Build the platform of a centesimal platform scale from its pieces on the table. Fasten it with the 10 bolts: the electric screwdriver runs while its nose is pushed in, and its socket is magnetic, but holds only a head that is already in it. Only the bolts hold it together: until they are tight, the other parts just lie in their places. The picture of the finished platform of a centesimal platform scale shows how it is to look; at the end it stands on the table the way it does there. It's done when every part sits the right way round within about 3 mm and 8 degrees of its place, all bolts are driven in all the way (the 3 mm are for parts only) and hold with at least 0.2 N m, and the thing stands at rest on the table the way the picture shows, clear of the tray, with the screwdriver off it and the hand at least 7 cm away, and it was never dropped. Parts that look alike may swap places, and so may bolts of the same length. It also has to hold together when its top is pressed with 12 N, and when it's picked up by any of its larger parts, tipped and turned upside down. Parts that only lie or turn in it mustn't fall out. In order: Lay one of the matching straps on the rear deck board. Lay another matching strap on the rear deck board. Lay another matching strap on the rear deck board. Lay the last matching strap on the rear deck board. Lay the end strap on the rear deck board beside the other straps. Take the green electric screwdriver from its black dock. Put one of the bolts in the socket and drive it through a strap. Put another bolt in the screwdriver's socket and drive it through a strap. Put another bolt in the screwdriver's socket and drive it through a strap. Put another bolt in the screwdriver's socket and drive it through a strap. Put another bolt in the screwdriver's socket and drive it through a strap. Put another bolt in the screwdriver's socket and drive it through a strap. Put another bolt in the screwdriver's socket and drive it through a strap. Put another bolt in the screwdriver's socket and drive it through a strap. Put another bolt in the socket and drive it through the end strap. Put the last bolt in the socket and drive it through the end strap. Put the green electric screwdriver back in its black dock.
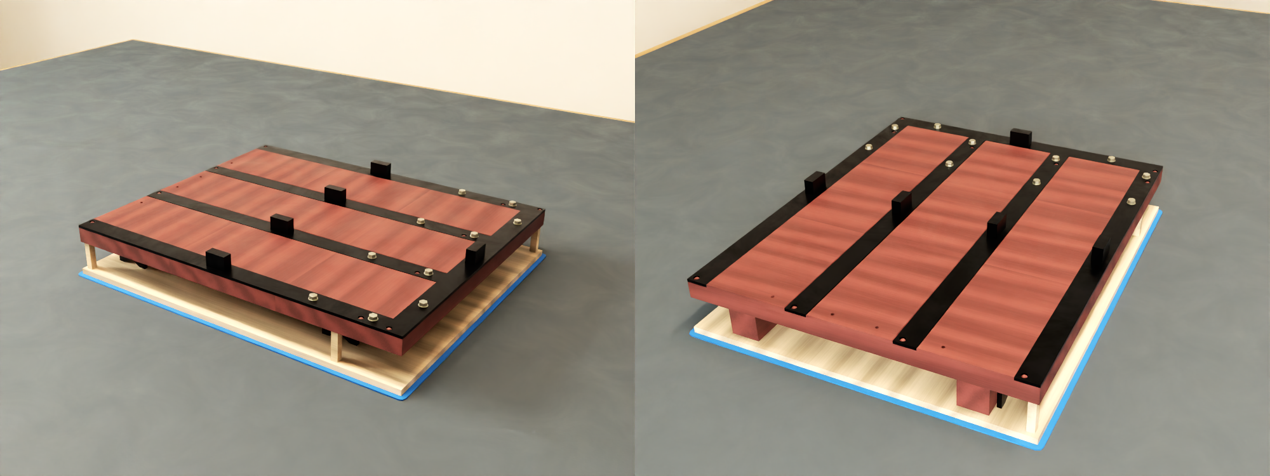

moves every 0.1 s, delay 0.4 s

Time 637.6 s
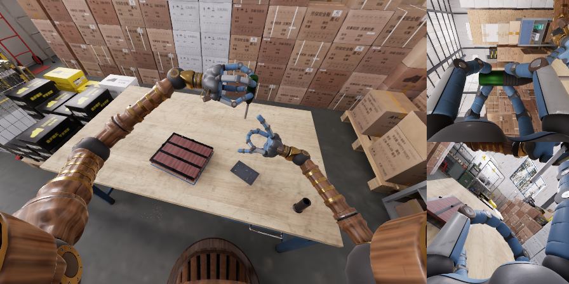C551 R541645379408480533534501594000t500493662i634500667m500508662r366500667e631653254 L534578381598501483487571430043t500533677i532501677m499470677r470499677e390613329 E500550

Lt497478488
Lt497478488
Rm500499500 Lt497478488
Lt497478488
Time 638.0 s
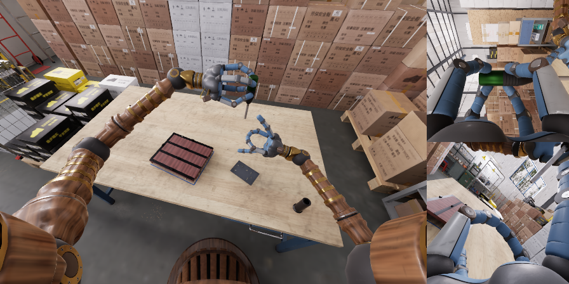C551 R541645379408481533534501594000t500492663i634500667m500507661r366500667e631653254 L534578381598501483487571430043t500533677i532501677m499470677r470499677e390613329 E500550

Lt497478488
Lt497478488
Rm500498499 Lt497478488
Lt497478488
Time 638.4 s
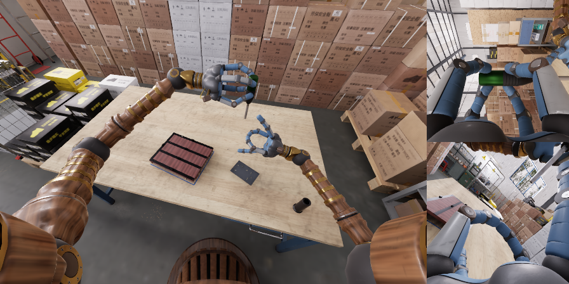C551 R541645379408481533534501594000t500492663i634500667m500508662r366500667e631653254 L534578381598501483487571430043t500533677i532501677m499470677r470499677e390613329 E500550

Lt497478488
Rm500498498 Lt497478488
Lt497478488
Lt497478488
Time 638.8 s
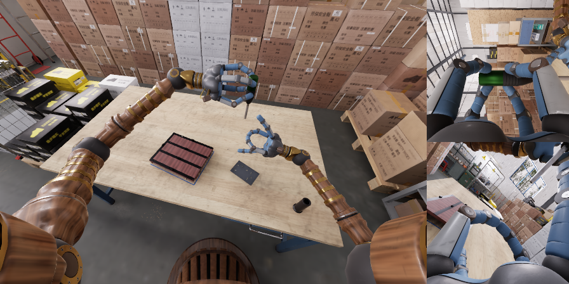C551 R541645379408481533534501594000t500492663i634500667m500508662r366500667e631653254 L534578381598501483487571430043t500533677i532501677m499470677r470499677e390613329 E500550

Lt497478488
Lt497478488
Lt497478488
Lt497478488
Lt497478488
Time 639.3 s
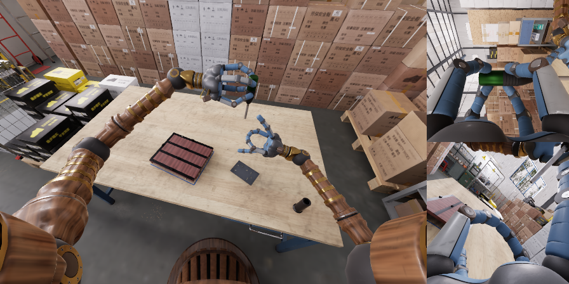C551 R541645379408481533534501594000t500492663i634500667m500507661r366500667e631653254 L534578381598501483487571430043t500533677i532501677m499470677r470499677e390613329 E500550

Lt497478488
Lt497478488
Lt497478488
Lt497478488
Lt497478488
Lt497478488
Lt497478488
Lt497478488
Lt497478488
Lt497478488
Lt497478488
Lt497478488
Lt497478488
Lt497478488
Lt497478488
Lt497478488
Lt497478488
Lt497478488
Lt497478488
Lt497478488
Lt497478488
Lt497478488
Lt497478488
Lt497478488
Lt497478488
Lt497478488
Lt497478488
Lt497478488
Lt497478488
Lt497478488
Lt497478488
Lt497478488
Lt497478488
Lt497478488
Lt497478488
Lt497478488
Lt497478488
Lt497478488
Lt497478488
Lt497478488
Lt497478488
Lt497478488
L500501499500502500500t497478488
L500503499500505500500t497478488
L501505499500508500500t497478488
L503506499500509500500t497478488
L504507499500511499500t497478488
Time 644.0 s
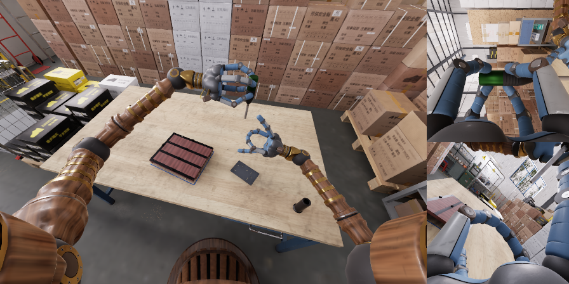C551 R541645379408481533534501594000t500492663i634500667m500507661r366500667e631653254 L534578381598501483487571430043t500533677i532501677m499470677r470499677e390613329 E500550

L503509500500512500500t497478488
L502509500500511500500t497478488e522493513
L502507500500511500500t497478488
L503508499500512500500t497478488
